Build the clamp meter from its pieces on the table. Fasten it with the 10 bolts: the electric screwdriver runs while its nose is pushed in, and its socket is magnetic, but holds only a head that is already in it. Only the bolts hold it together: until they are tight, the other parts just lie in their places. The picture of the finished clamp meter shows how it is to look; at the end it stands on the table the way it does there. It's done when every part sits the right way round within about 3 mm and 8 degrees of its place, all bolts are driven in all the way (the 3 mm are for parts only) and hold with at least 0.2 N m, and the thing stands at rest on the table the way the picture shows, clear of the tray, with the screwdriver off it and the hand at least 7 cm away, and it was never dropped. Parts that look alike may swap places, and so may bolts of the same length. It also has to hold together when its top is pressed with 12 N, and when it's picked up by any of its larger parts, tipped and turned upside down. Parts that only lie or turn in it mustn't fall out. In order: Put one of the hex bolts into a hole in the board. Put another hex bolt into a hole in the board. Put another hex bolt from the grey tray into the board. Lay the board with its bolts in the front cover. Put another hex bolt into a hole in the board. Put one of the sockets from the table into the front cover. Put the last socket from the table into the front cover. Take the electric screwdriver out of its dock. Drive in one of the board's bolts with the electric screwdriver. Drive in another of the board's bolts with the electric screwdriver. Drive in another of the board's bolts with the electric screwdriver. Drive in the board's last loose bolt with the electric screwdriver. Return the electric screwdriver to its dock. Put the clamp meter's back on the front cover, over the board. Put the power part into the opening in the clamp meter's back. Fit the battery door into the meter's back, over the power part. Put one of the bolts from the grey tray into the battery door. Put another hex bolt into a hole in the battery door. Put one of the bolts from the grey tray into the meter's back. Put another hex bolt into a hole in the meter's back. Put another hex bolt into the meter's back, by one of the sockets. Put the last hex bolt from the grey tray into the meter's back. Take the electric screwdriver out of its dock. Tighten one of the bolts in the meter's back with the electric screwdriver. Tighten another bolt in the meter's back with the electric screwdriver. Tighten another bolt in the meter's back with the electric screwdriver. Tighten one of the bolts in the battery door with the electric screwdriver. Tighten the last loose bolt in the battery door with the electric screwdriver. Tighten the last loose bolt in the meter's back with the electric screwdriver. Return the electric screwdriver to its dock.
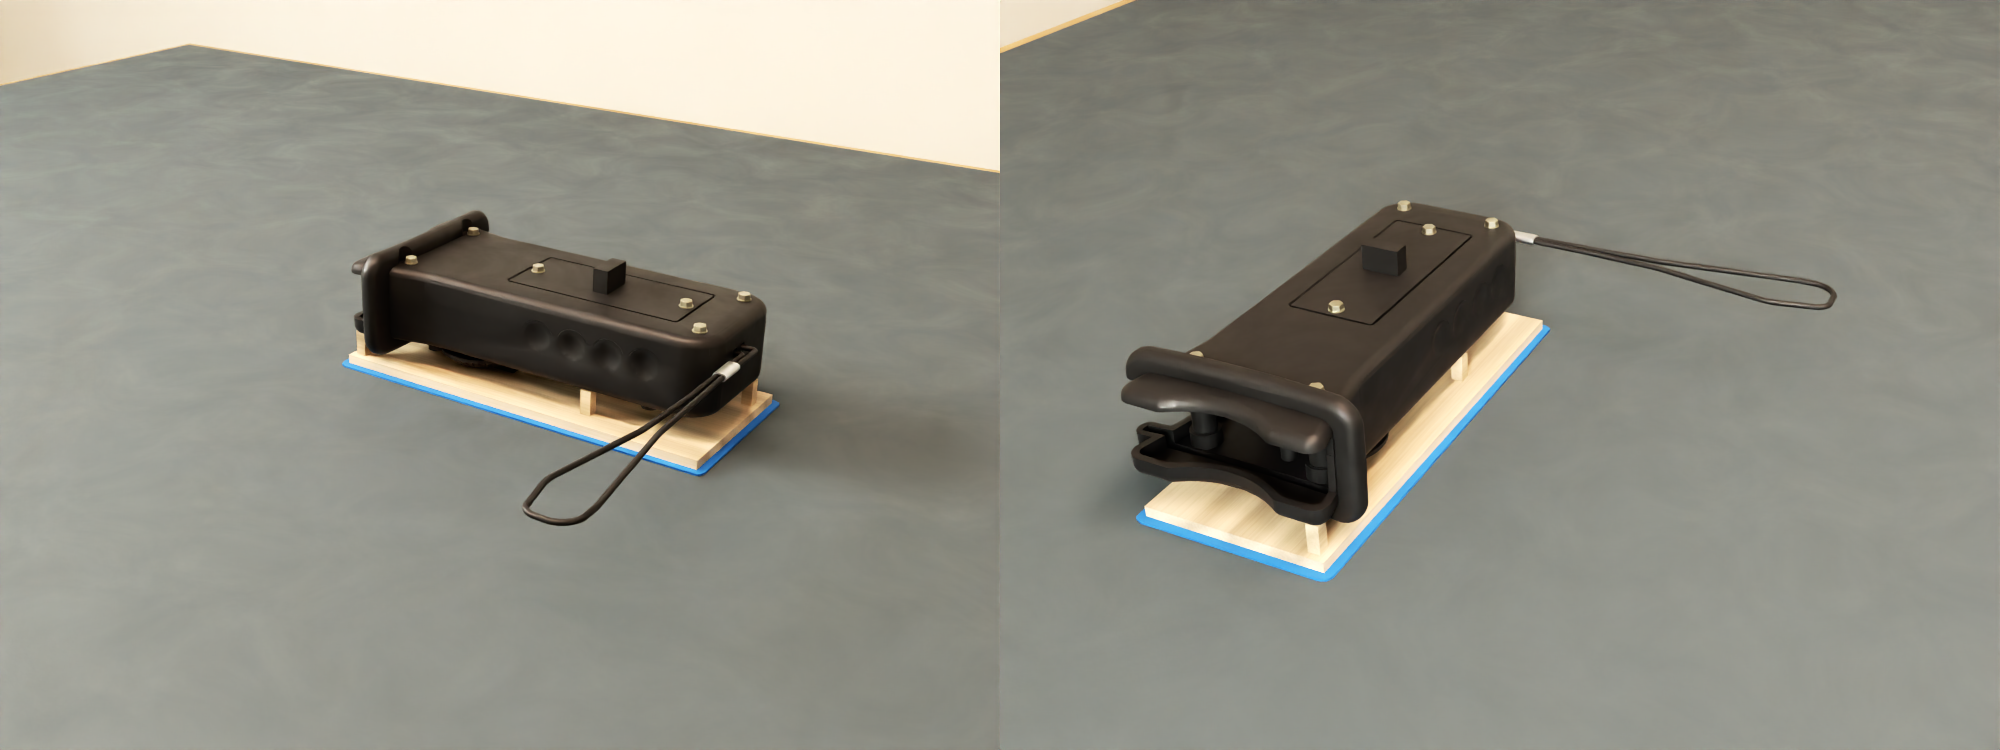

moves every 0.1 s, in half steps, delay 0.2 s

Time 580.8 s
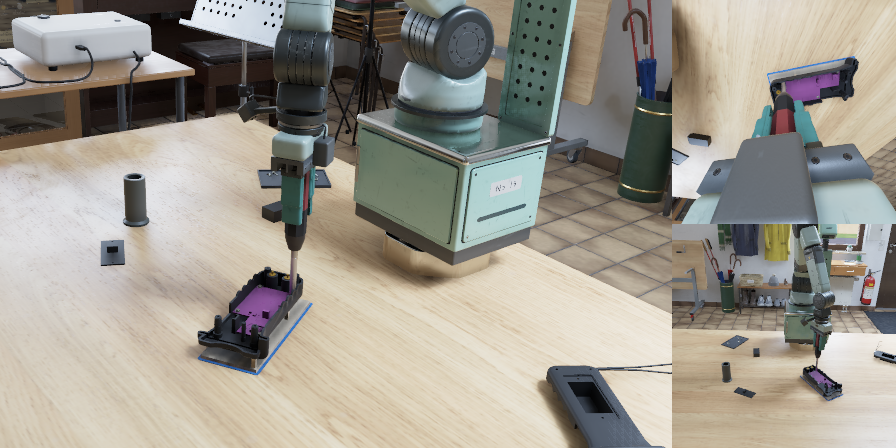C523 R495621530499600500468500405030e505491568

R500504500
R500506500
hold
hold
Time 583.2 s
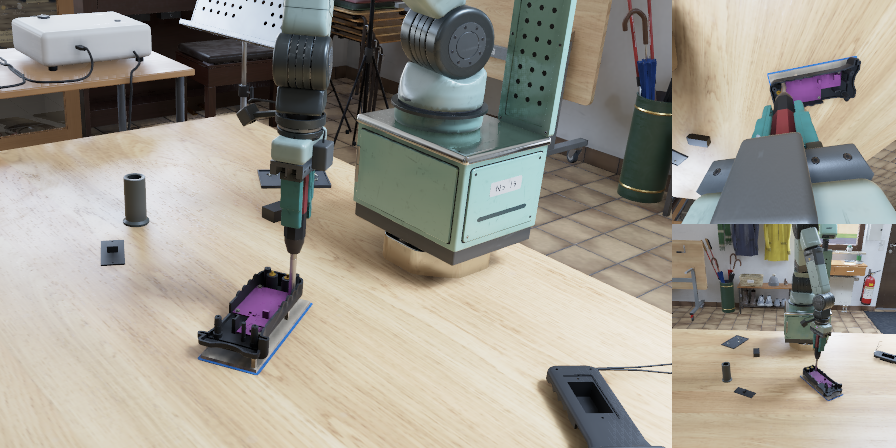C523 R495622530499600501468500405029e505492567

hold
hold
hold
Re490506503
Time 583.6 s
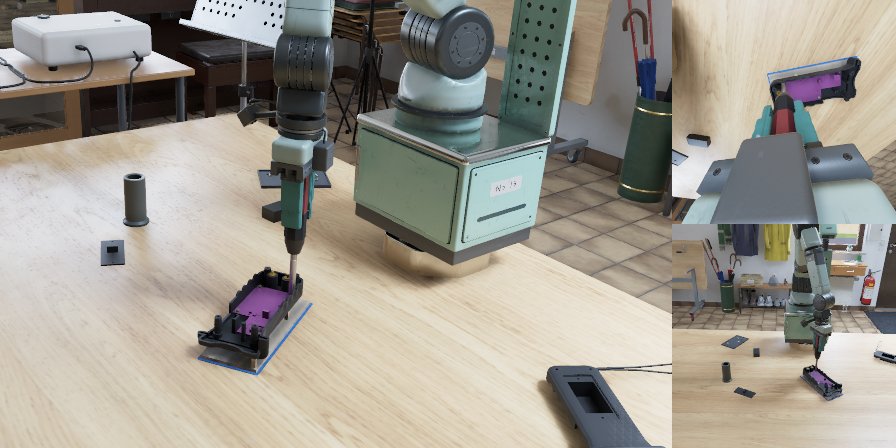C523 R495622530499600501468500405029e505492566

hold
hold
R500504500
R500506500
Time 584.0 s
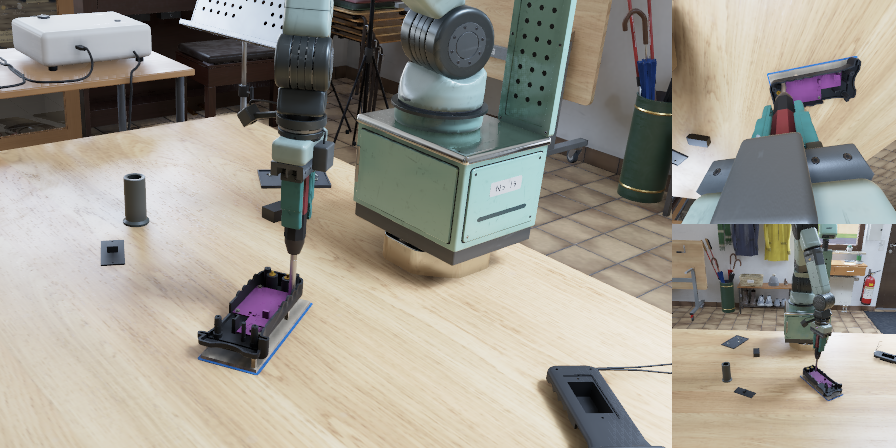C523 R495622530499600501469500405029e504492567

hold
hold
hold
hold
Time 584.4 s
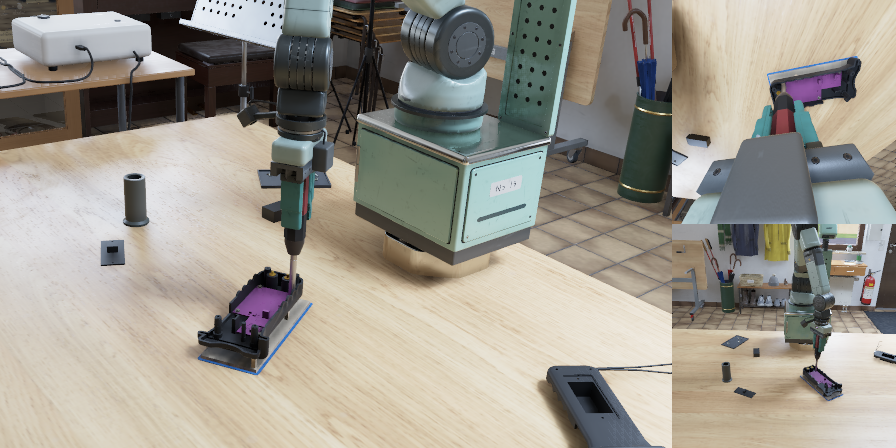C523 R495623530499600501468500405029e504492567

R500506500
hold
hold
hold
hold
R500506500
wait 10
R500504500
R500496500
R500486500
R500486500
hold
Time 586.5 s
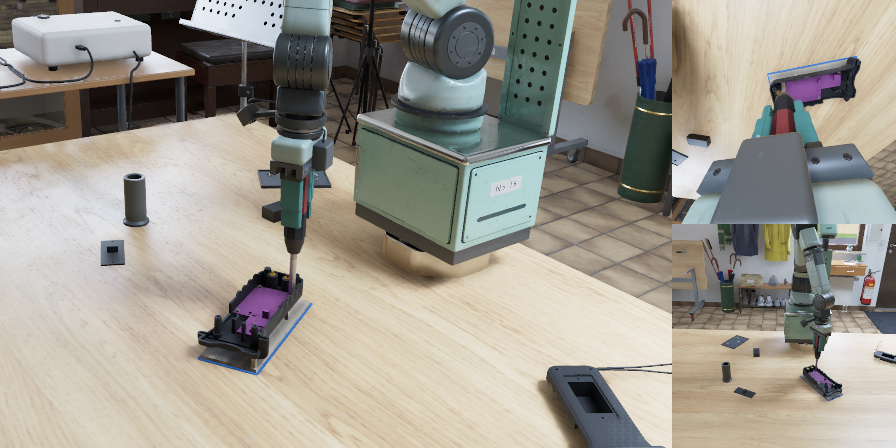C523 R495621530499600500468500405029e504492568

R500494500
hold
hold
hold
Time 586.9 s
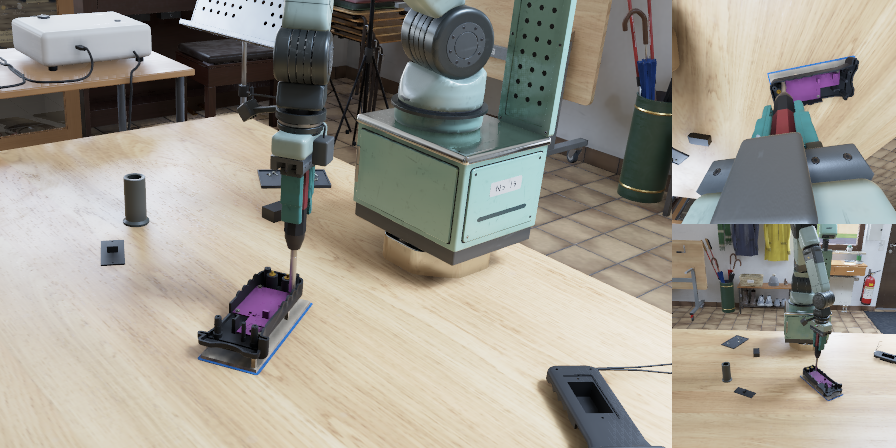C523 R495620530499600500468500405029e505491569

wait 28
R500496500
R499492498
R499486498
R502478499
R498472501
R493466503500502500500
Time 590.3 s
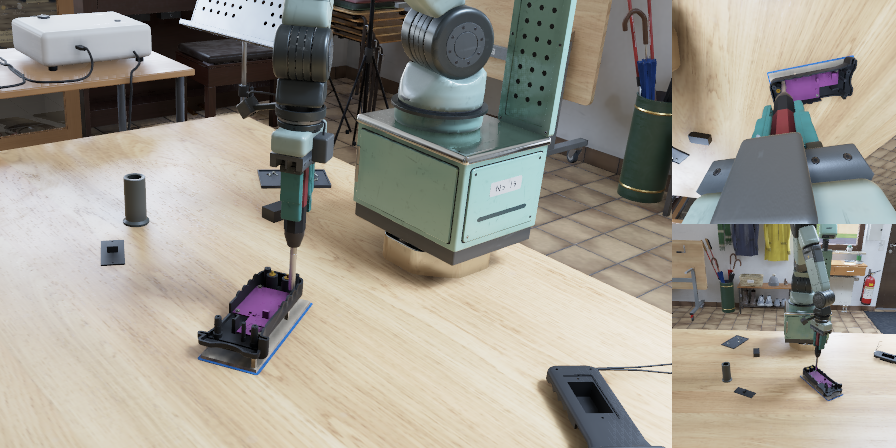C523 R495618530499600500468500405029e506489571

R484458508500506500500
R472450516500510500500
R460444524500514500500
R452432530500520500500
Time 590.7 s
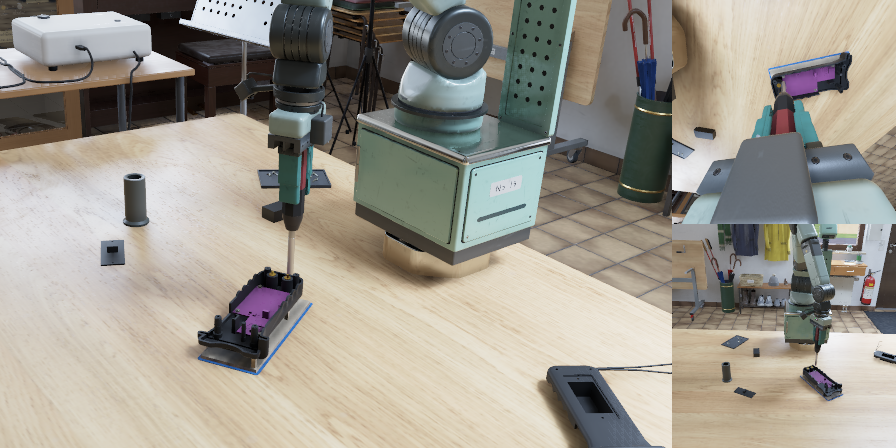C523 R492610531499600500465500406029e509486578

R442430537500524500500
R432434544500526500500
R425448552502528499500
R416460561500532500500
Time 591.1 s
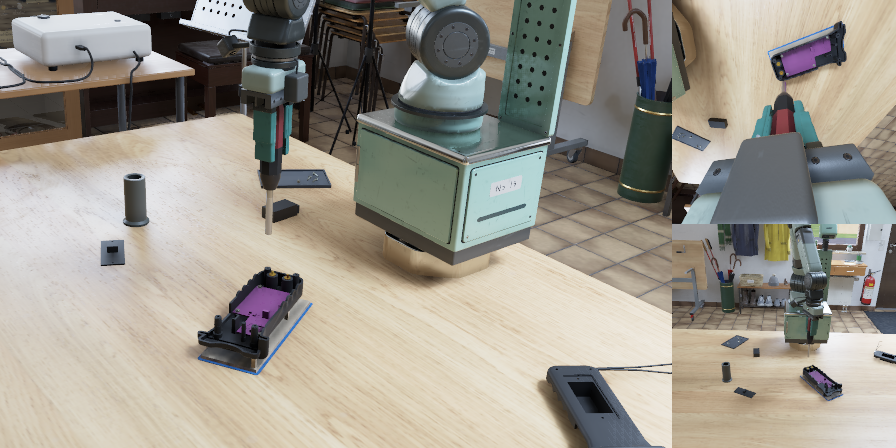C523 R479595539499600500449500414029e516481587

R415478563500532500500
R412490567501534502500
R412498571501534502500
R415498577500534500500
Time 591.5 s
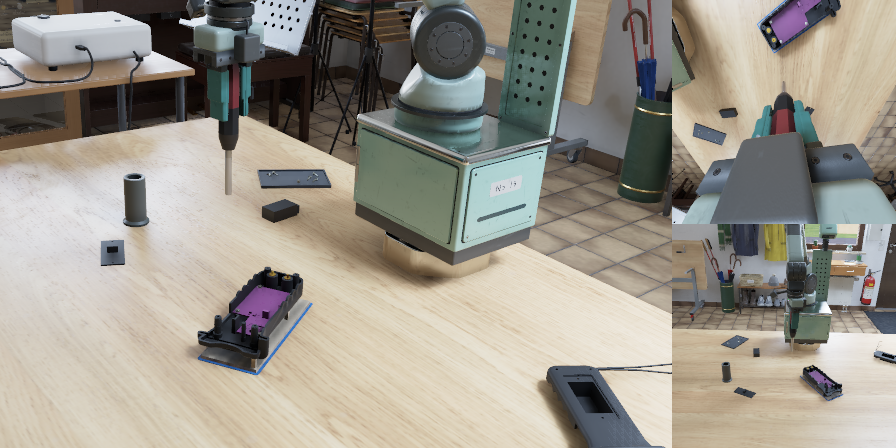C523 R463589551500600501432500426029e513482593

R420502579500534500500
R426508578500532500500
R428512581501532502500
R430512585501532502500
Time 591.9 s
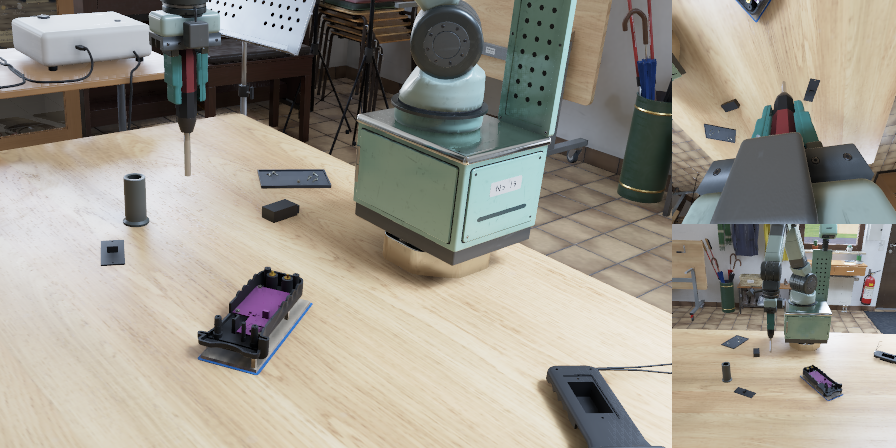C523 R446590568500600501416500446029e505486598

R434512583500532500500
R438516583500530500500
R444524578501528502500
R448530572501526502500
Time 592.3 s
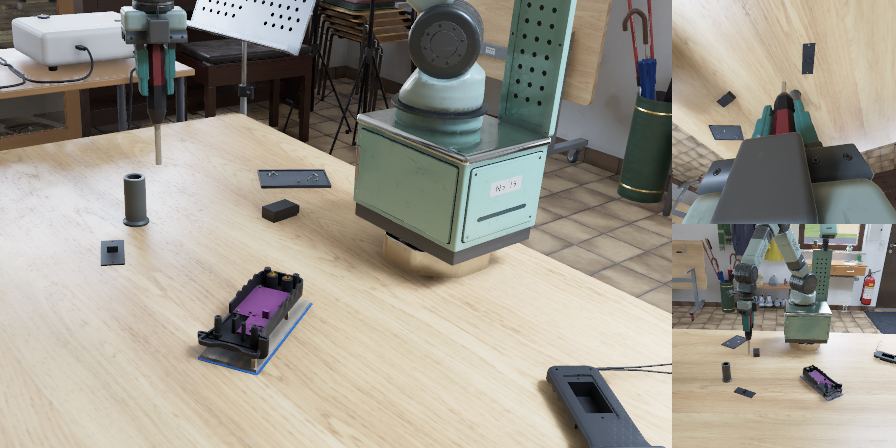C523 R431593586500600501405500468029e496492604

R456532561500522500500
R464532550500518500500
R478526533501512502500
R489518519501506502500
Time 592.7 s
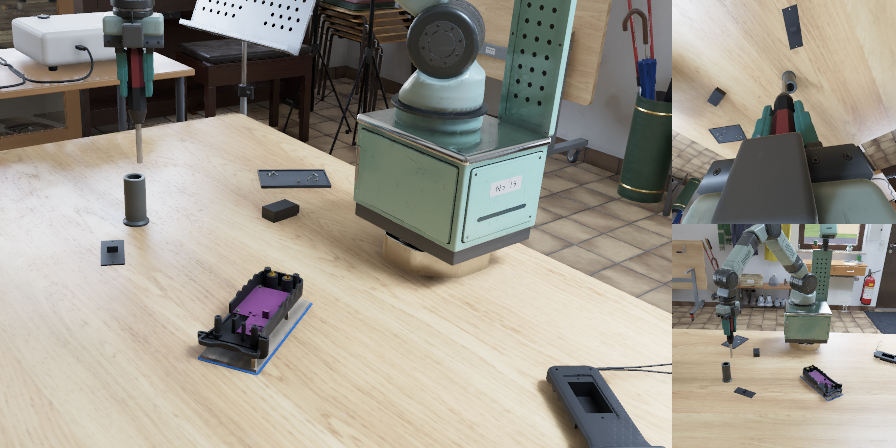C523 R419601602500600500401500487029e488500609

R495510509
hold
hold
hold
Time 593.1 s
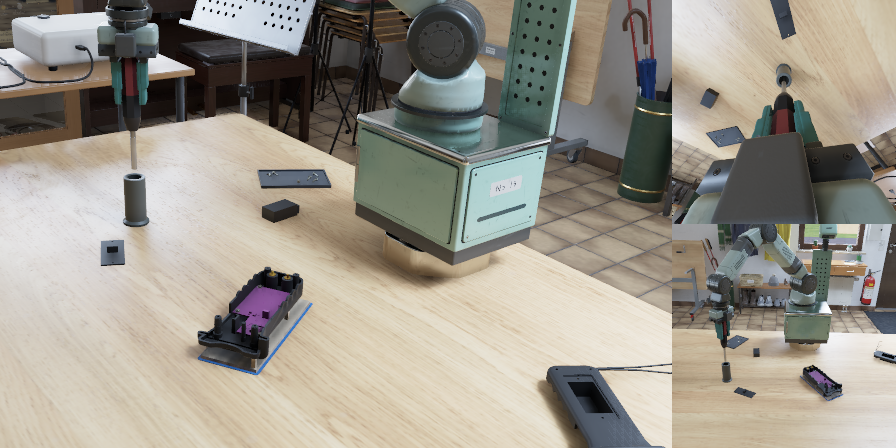C523 R418604605500600501401500490029e487501610

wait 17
R500502500
R500510500
R500524500
R500536500
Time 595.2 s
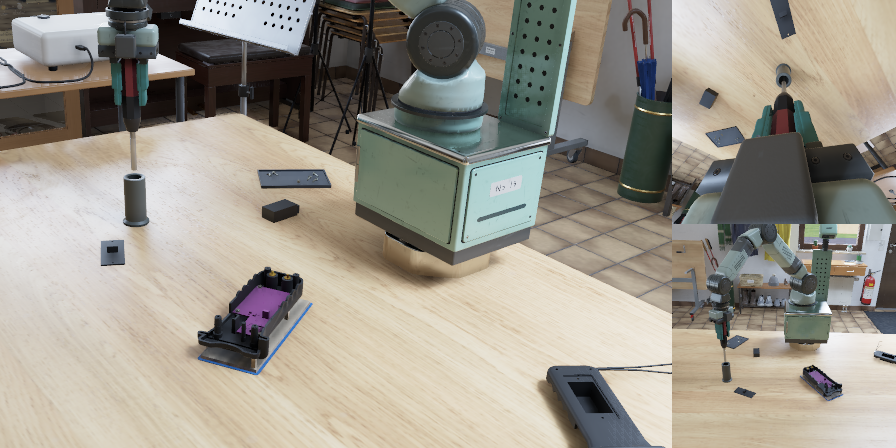C523 R418605605499600501401500490029e486502610

R501550497
R503558496
R503560496
R501558497
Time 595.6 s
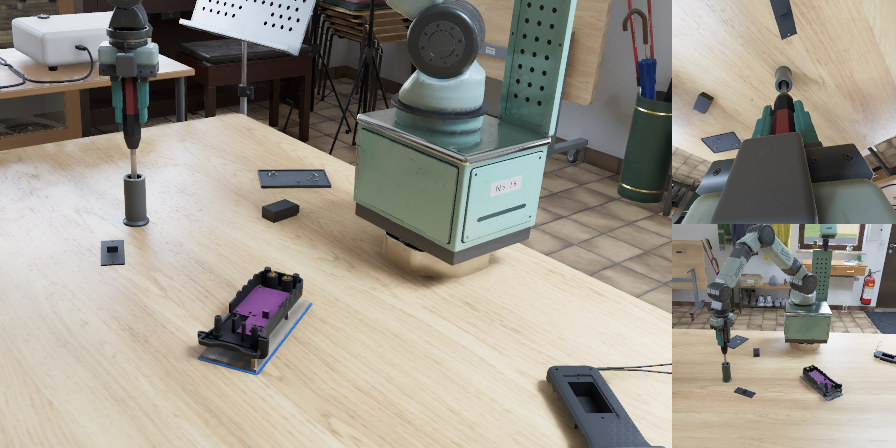C523 R418615605500600501401500490029e482506611

R499546498
R501528502
R499512503
hold
